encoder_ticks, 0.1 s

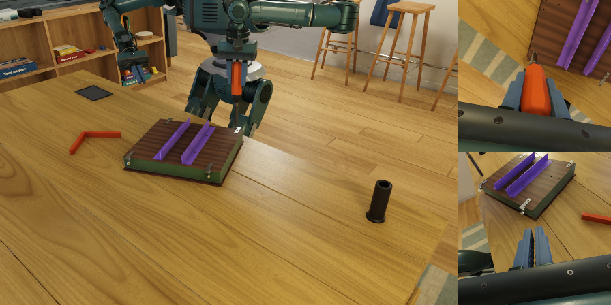R joints 47 69 -77 133 -110 22 -12, 349 -83 148, 30 81 -51, 94 -34 0, 5. L joints 131 87 -123 136 -83 94 -104, 296 327 233, 0 0 -100, 47 -88 0, 30. Torso joints 387. Base. Camera 1159 1033 661, -65 -55 -52, -65 76 0
2579,2828,1167,3561,797,2293,1908,5,3543,3037,648,3590,1107,3120,865,30,387,0,0,2048

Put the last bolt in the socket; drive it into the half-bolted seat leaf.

2579,2828,1167,3561,797,2292,1908,7,3543,3038,648,3592,1107,3120,866,1,387,0,0,2048
